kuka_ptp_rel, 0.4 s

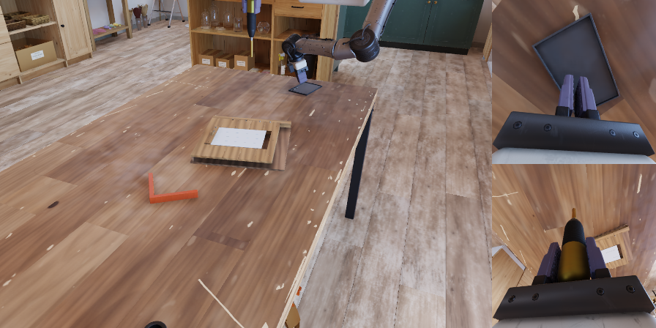R joints 85 56 -77 123 -87 99 72, 428 -241 379, -1 0 -100, 8 100 0, 36. L joints 46 -2 -105 98 61 -98 -125, 191 -78 46, -20 27 -94, 80 61 0, 7. Torso joints 419. Base. Camera 1948 346 650, -80 -32 -51, -37 93 0

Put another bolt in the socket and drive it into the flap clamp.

R: PTP_REL {A1 0.01, A2 0.04, A3 0.00, A4 -0.02, A5 0.00, A6 0.02, A7 -0.06}
R: GRIP(0.3)
L: PTP_REL {A1 0.15, A2 -1.26, A3 -0.32, A4 -2.32, A5 1.55, A6 -0.90, A7 -2.53}
L: GRIP(8.7)
